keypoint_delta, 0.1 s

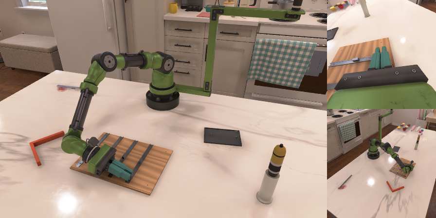R -123 600 539, 88 33 -34, -37 2 -93, 6. Camera 632, 0 54 84, 100 1 0

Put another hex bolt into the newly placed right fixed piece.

R500502500498501495502500507
